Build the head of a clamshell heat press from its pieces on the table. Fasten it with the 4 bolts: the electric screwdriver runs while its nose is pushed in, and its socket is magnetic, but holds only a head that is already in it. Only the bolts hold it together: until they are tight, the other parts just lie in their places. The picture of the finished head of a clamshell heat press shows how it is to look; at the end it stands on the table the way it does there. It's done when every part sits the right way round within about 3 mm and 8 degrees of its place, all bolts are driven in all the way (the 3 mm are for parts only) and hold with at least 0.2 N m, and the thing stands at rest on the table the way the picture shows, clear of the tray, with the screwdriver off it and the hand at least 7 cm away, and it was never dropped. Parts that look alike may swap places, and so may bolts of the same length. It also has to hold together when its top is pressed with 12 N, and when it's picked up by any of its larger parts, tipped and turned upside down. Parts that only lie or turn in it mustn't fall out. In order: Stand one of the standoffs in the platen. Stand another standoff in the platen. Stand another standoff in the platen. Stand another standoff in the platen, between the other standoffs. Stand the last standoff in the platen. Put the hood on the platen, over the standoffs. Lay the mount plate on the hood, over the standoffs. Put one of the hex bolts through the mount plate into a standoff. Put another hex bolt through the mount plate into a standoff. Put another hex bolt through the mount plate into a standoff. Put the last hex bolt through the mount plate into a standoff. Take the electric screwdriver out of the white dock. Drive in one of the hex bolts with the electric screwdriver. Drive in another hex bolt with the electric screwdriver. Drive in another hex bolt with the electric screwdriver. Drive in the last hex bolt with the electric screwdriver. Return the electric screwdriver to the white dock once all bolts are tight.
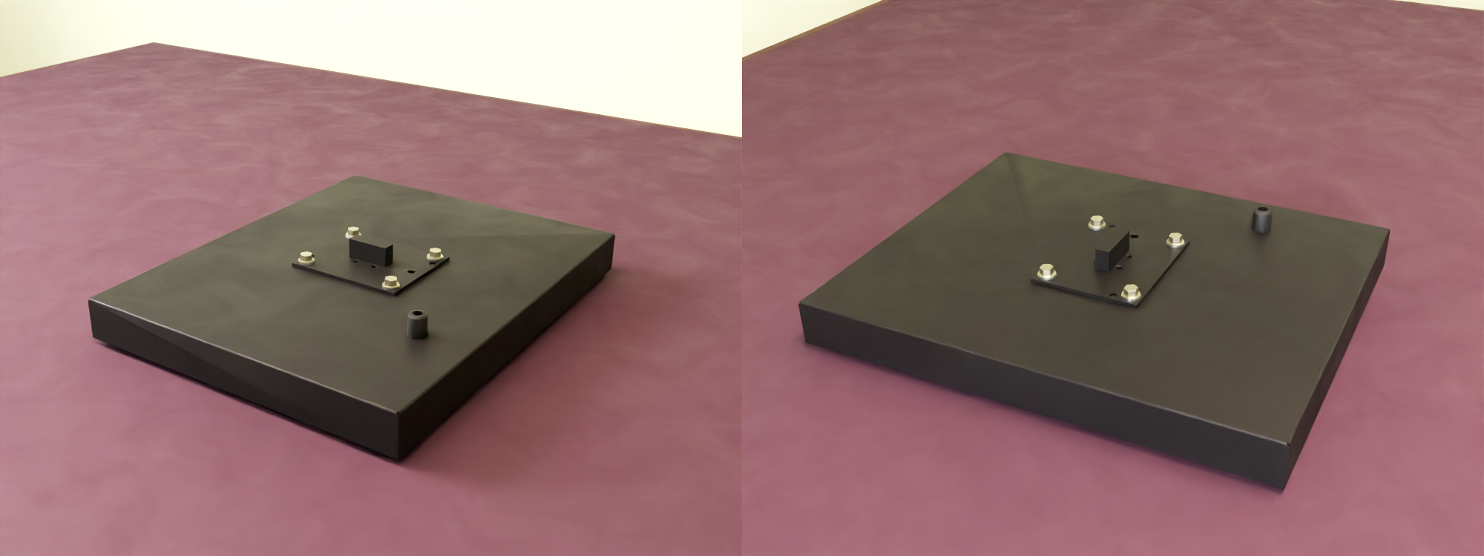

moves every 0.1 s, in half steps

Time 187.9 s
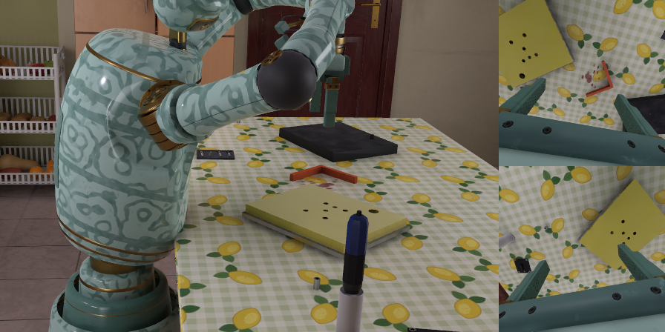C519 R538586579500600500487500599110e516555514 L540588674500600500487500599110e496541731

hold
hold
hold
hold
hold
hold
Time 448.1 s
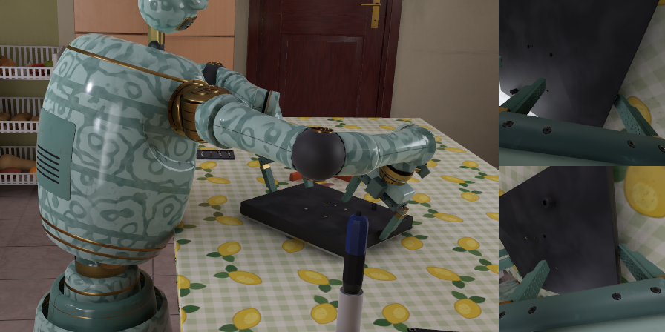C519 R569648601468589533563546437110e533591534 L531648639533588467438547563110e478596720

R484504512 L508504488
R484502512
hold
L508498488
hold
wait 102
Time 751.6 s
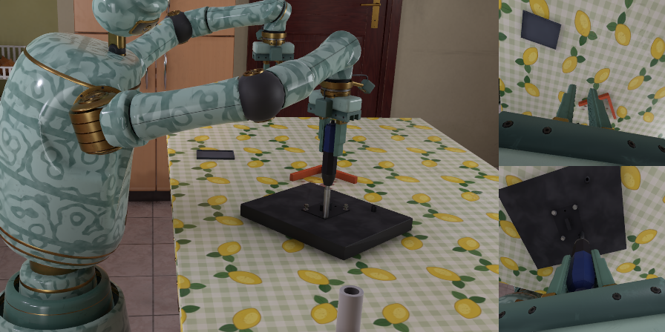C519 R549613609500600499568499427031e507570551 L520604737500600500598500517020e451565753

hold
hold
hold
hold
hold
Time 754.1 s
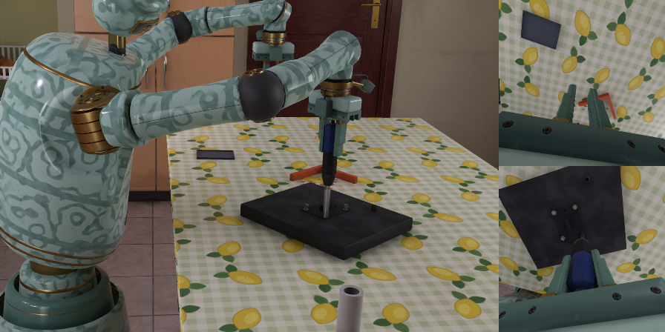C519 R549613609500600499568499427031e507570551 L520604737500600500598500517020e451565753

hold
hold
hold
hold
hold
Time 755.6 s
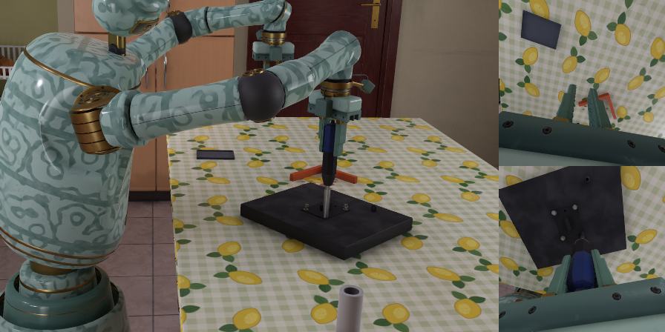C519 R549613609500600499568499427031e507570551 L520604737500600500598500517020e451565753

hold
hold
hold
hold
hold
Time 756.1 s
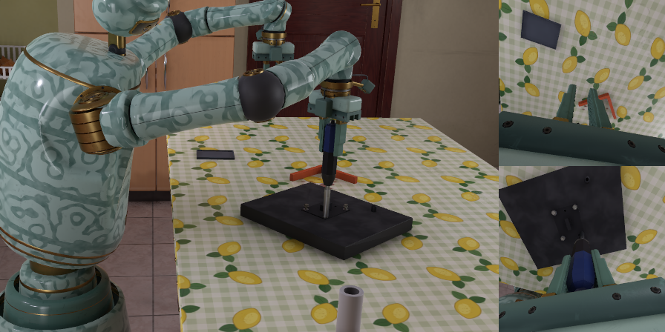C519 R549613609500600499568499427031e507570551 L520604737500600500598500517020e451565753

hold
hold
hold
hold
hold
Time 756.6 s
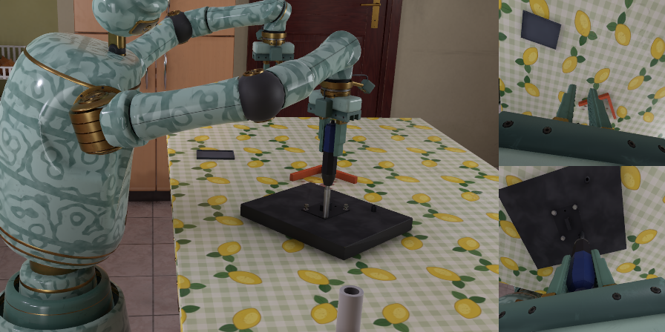C519 R549613609500600499568499427031e507570551 L520604737500600500598500517020e451565753

hold
R500502500
R499496498
R499488498
R499480498
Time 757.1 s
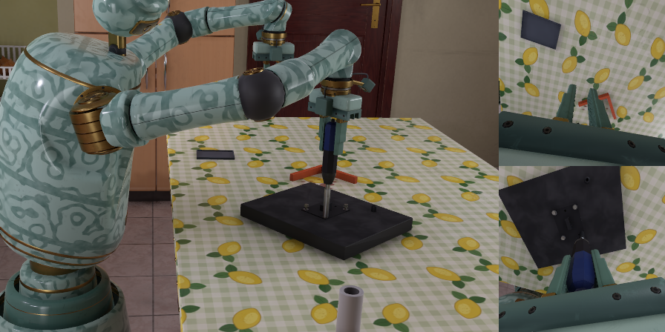C519 R549612609500600500568500427031e507569551 L520604737500600500598500517020e451565753

R499464503
R498454510
R499460530
R501478555
R502490571
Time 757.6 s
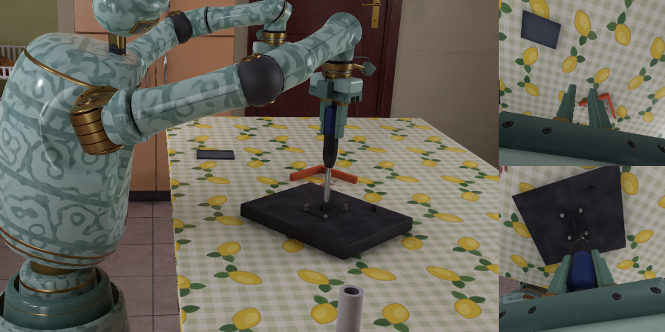C519 R549604615500600499568500427031e506564559 L520604737500600500598500517020e451565753

R502496572
R501500560
R500506545
R500510527
R500510513
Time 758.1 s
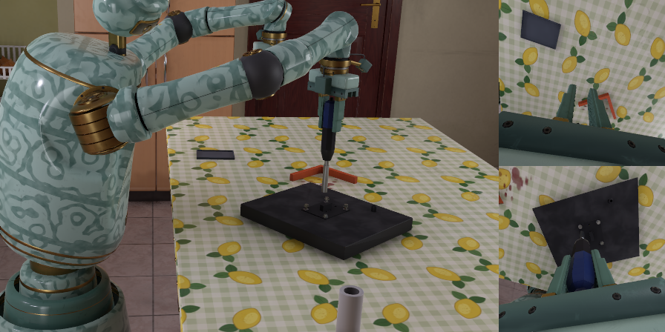C519 R550605630500600499568499427031e507564573 L520604737500600500598500517020e451565753

R499506503
hold
hold
hold
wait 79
R498498501
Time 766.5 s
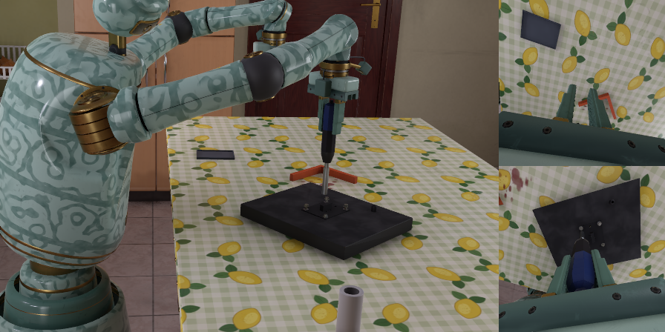C519 R550606630500600499568499427031e507565574 L520604737500600500598500517020e451565753

R501500502
R503502505
R504502507
R505502506
R504502504
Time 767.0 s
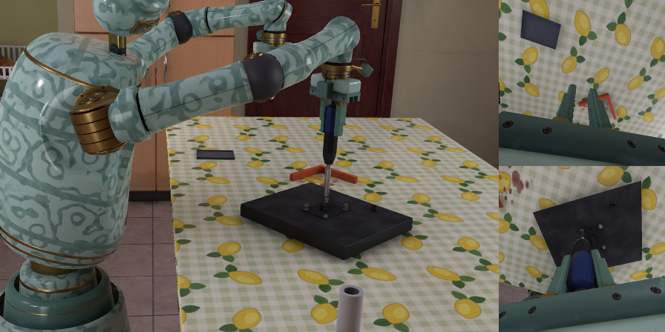C519 R552608632500600499568500427031e507566576 L520604737500600500598500517020e451565753

R502502504
R500502500
R499502498
R497502499502500499500
R498504501
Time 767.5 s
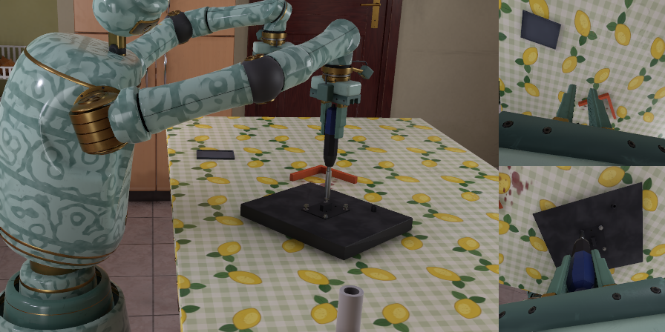C519 R552609632501600500568500427031e507567576 L520604737500600500598500517020e451565753

R498506501
R498504501
R497502499
R499504498
R500506500
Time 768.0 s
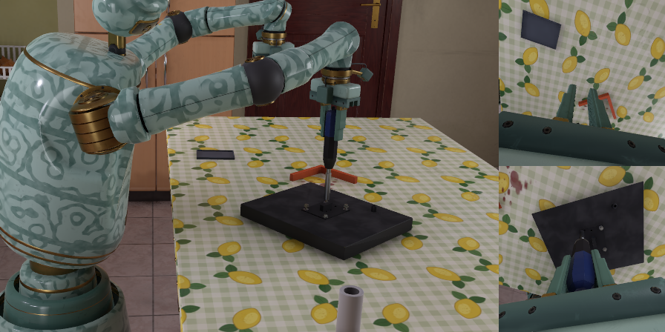C519 R552611632500600500568500427031e508568575 L520604737500600500598500517020e451565753

R500506500
hold
R500506500
hold
hold
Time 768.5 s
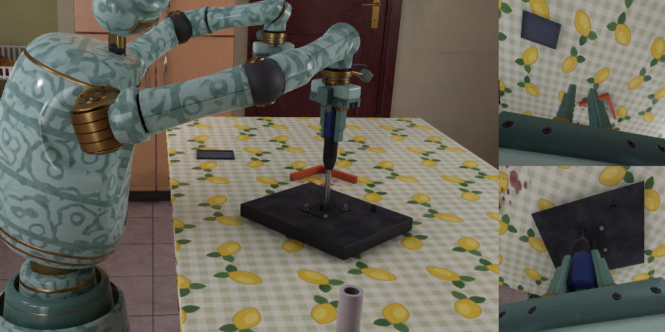C519 R552611632500600500568500427031e508568576 L520604737500600500598500517020e451565753

hold
hold
R500506500
hold
hold
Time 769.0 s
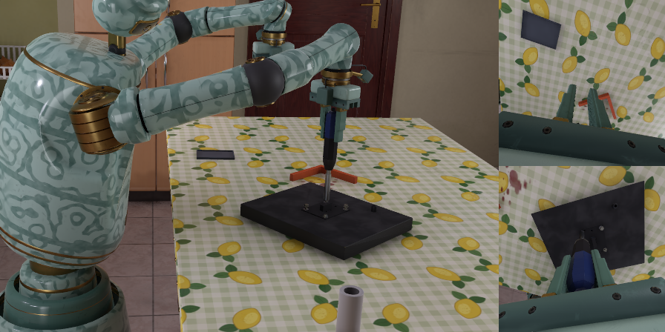C519 R552611632500600500568500427031e508568575 L520604737500600500598500517020e451565753

hold
R500506500
hold
hold
hold
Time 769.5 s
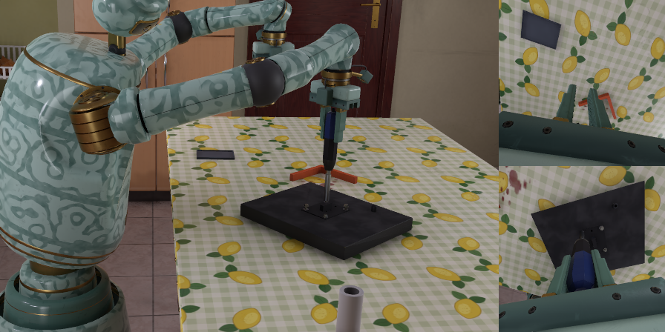C519 R552612632500600500568500427031e508568575 L520604737500600500598500517020e451565753

R500506500
hold
R500506500
hold
hold
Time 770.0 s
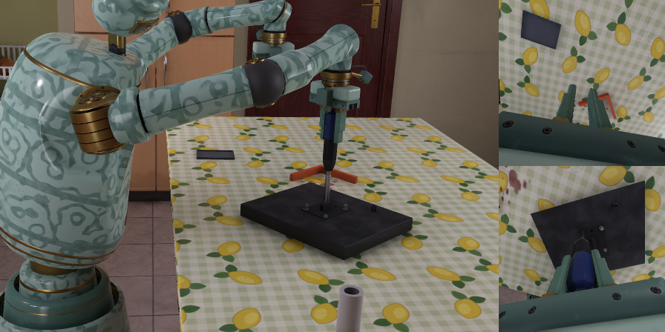C519 R552612632500600500568499427031e508569575 L520604737500600500598500517020e451565753

hold
R500506500
hold
hold
hold
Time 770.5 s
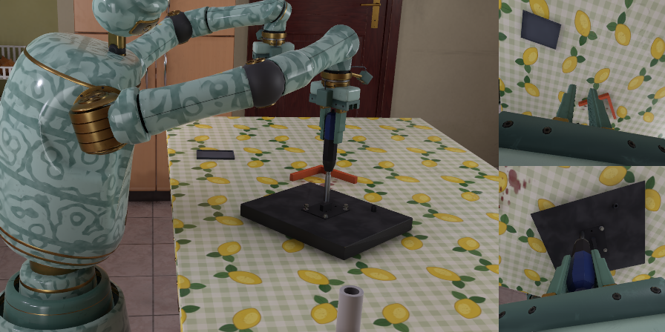C519 R552612632500600500568499427031e508569575 L520604737500600500598500517020e451565753

hold
hold
hold
hold
hold
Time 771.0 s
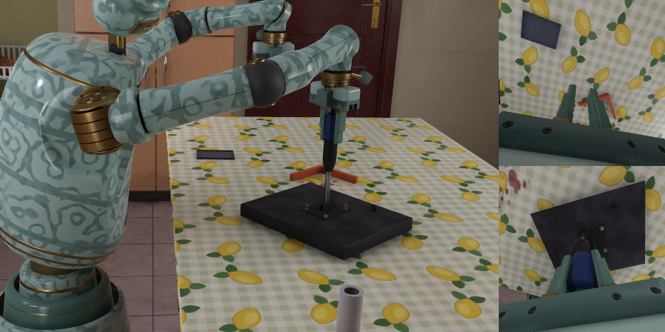C519 R552612632500600500568499427031e508569575 L520604737500600500598500517020e451565753

R500504500
hold
hold
R500504500
hold
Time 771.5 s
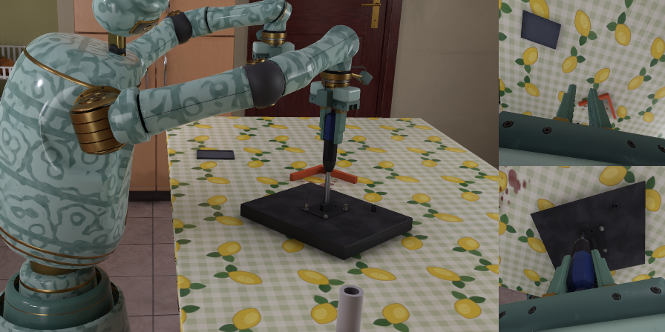C519 R552612632500600500568499427031e508569575 L520604737500600500598500517020e451565753

R500504500
R500506500
hold
hold
hold
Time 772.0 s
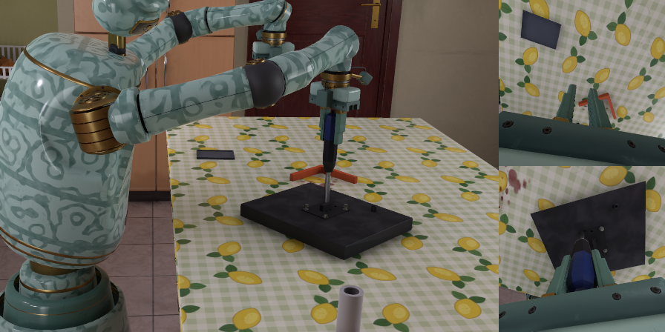C519 R552613632501600500568499427031e508569575 L520604737500600500598500517020e451565753

hold
hold
hold
hold
hold
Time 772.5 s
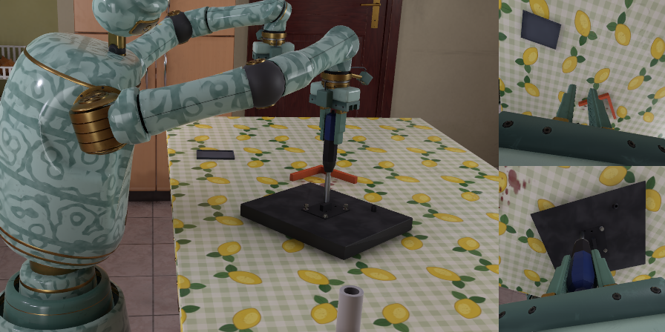C519 R552613632501600500568499427031e508569575 L520604737500600500598500517020e451565753

hold
R500506500
hold
hold
hold
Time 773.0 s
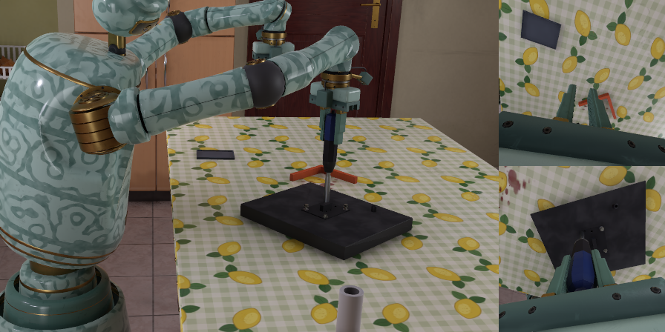C519 R552613632501600500568499427031e508569575 L520604737500600500598500517020e451565753

R500506500
hold
hold
hold
R500508500
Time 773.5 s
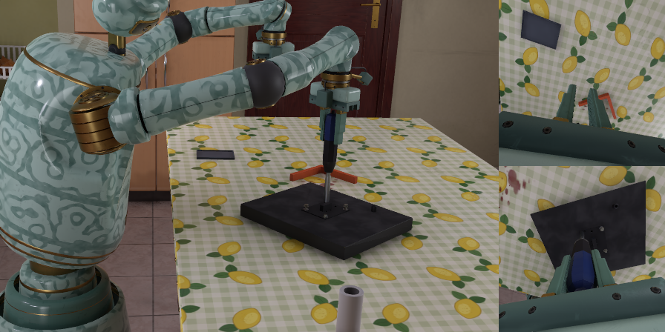C519 R552613632501600500568499427031e508569575 L520604737500600500598500517020e451565753

hold
hold
hold
hold
hold
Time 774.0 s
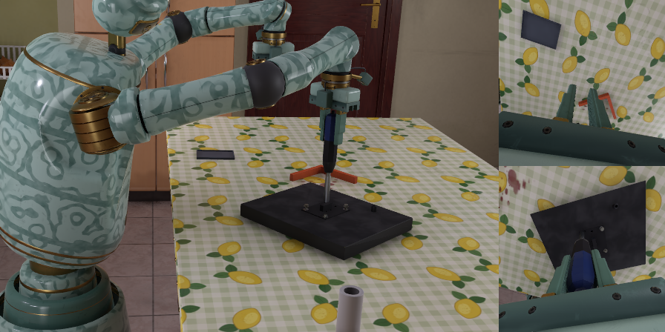C519 R552613632501600500568499427031e508569575 L520604737500600500598500517020e451565753

hold
hold
hold
hold
hold
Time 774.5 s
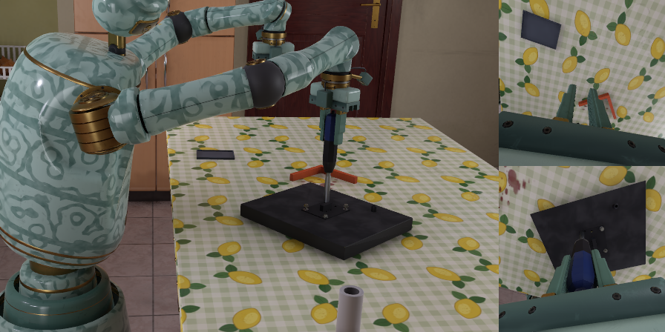C519 R552613632501600500568499427031e508569575 L520604737500600500598500517020e451565753

hold
hold
hold
hold
hold
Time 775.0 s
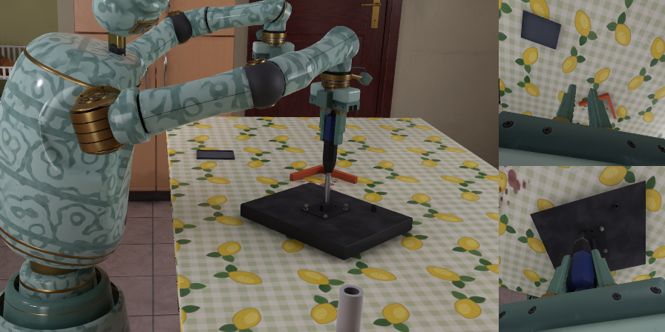C519 R552613632501600500568499427031e508569575 L520604737500600500598500517020e451565753

hold
hold
hold
hold
hold
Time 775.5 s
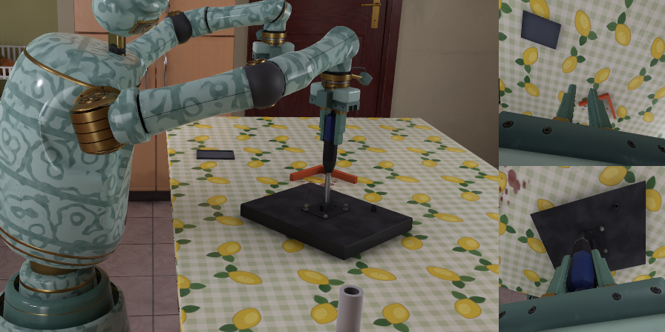C519 R552613632501600500568499427031e508569575 L520604737500600500598500517020e451565753

hold
hold
hold
hold
hold
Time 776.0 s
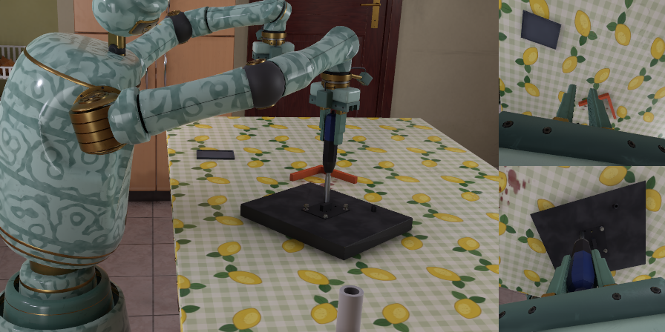C519 R552613632501600500568499427031e508569575 L520604737500600500598500517020e451565753

hold
hold
hold
hold
hold
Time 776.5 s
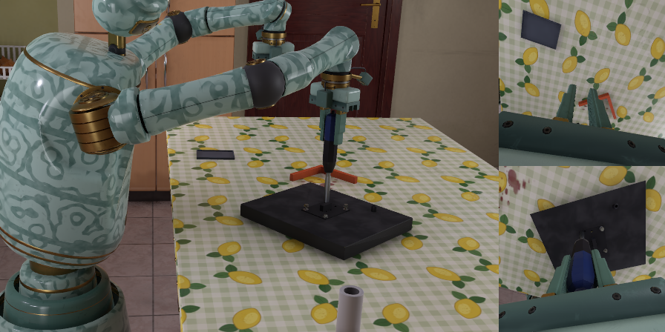C519 R552613632501600500568499427031e508569575 L520604737500600500598500517020e451565753

hold
hold
hold
hold
hold
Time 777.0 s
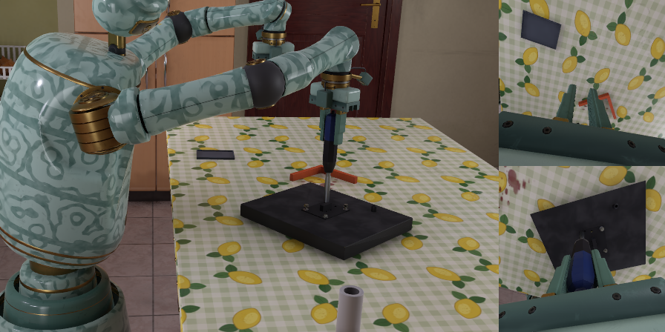C519 R552613632501600500568499427031e508569575 L520604737500600500598500517020e451565753

hold
hold
hold
hold
hold
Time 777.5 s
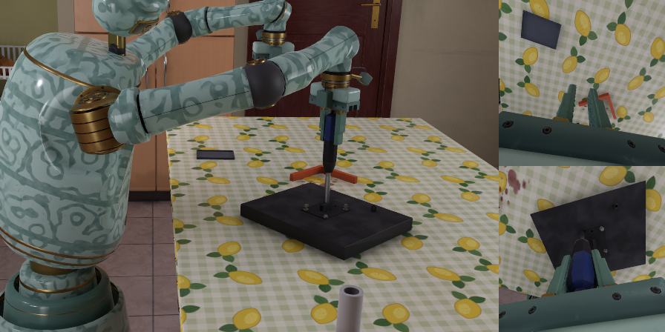C519 R552613632501600500568499427031e508569575 L520604737500600500598500517020e451565753

hold
hold
hold
hold
hold
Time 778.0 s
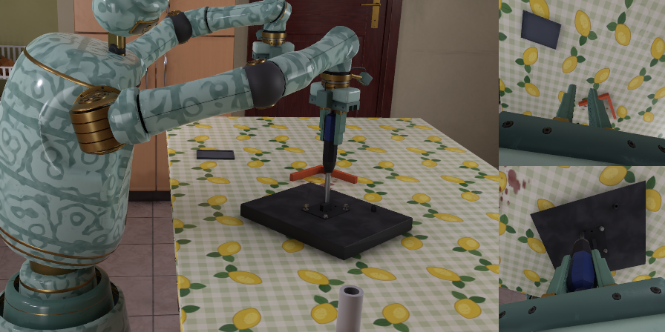C519 R552613632501600500568499427031e508569575 L520604737500600500598500517020e451565753

hold
hold
hold
hold
hold
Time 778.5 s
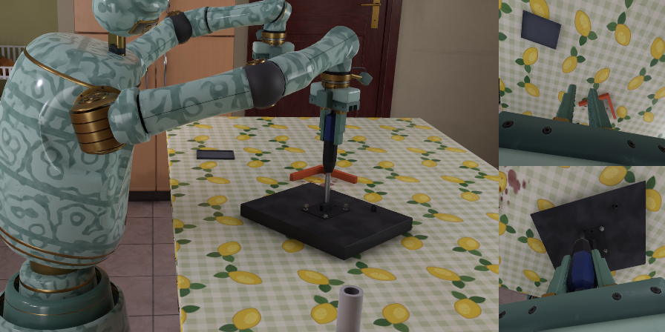C519 R552613632501600500568499427031e508569575 L520604737500600500598500517020e451565753

hold
hold
hold
hold
hold
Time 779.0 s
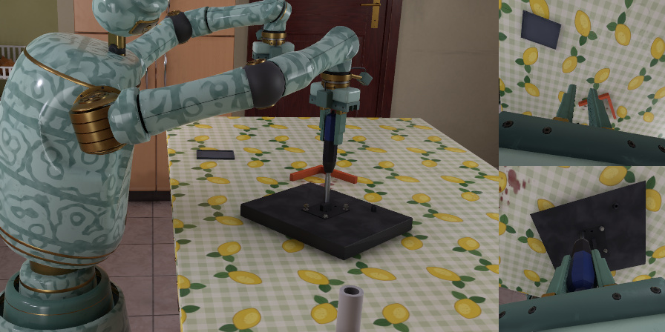C519 R552613632501600500568499427031e508569575 L520604737500600500598500517020e451565753

hold
R500504500
R500498500
R500490500
R500480500
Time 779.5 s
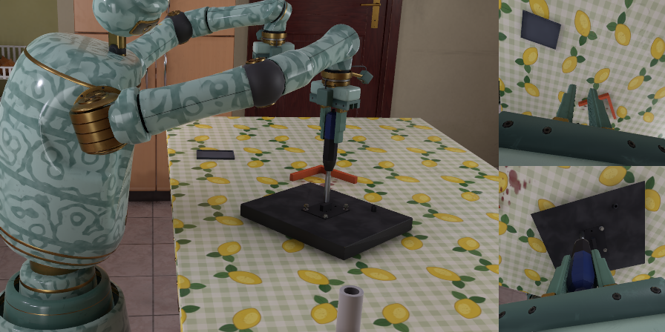C519 R552612632500600500568500427031e508568575 L520604737500600500598500517020e451565753

R501470497
R505456491
R510458479
R523474460
R532492446
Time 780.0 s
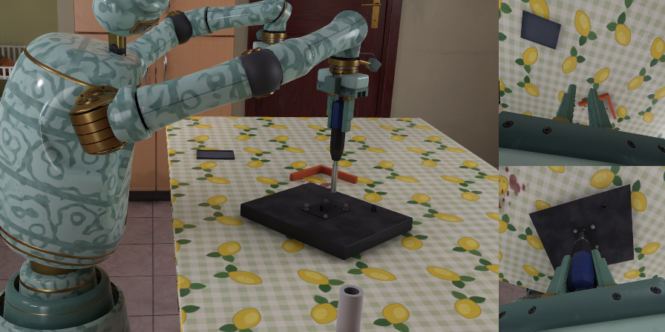C519 R556604626500600500568500427031e506564575 L520604737500600500598500517020e451565753

R530502452
R523506466
R512510483
R502510495
hold
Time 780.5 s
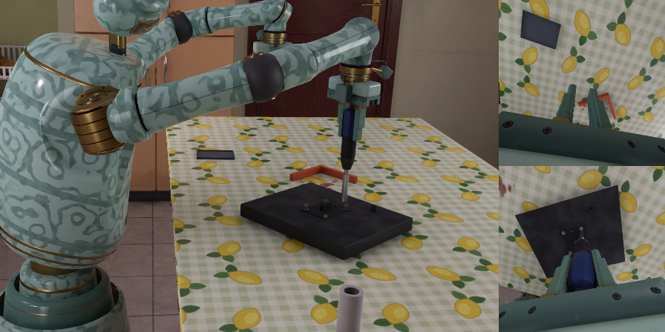C519 R560607620500600500568500427031e507565572 L520604737500600500598500517020e451565753

hold
hold
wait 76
R501498502
R504502504
R505502506
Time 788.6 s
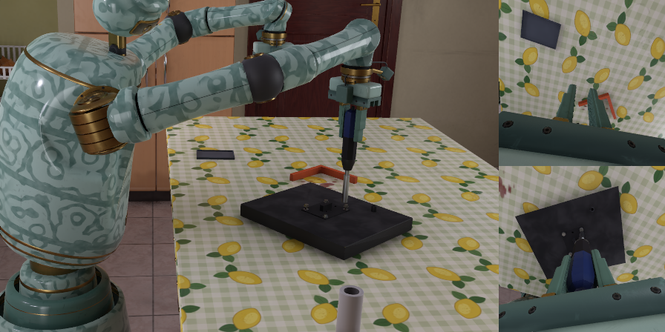C519 R561607620500600500568500427031e507566573 L520604737500600500598500517020e451565753

R505502506
R505502506
R502502504
R498502501
R497502499
